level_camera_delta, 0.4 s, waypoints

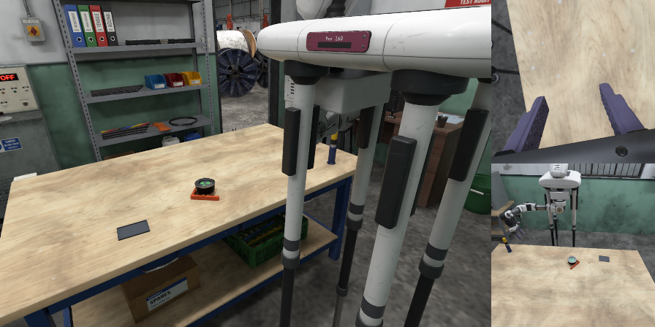R 253 402 1356, -31 93 -21, -59 -1 81, 60. Base. Camera 678, -1 42 91, 100 2 0

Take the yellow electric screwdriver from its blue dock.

R621504548514495480505
